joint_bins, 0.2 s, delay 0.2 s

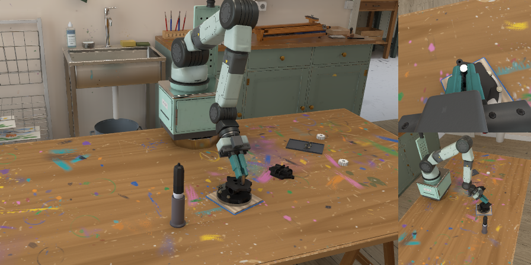R joints -10 54 -10 131 -2 -54 9, 502 -26 101, 77 -1 -64, 0 -100 0, 11. Camera 1626 -619 775, -86 34 -39, 35 94 4

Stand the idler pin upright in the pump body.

128 131 128 127 128 127 128 0
